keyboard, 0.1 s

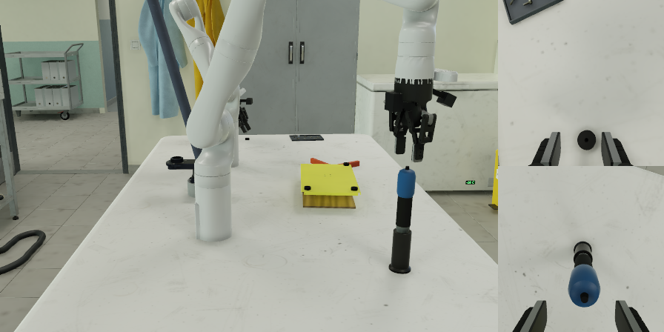R 330 266 1044, 0 100 1, 27 1 -96, 59. L -22 482 2320, 47 88 -1, -33 16 -93, 36. Camera 1303, 0 28 96, 100 1 0

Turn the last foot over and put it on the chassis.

L> a1 f2 k2 q3 l4
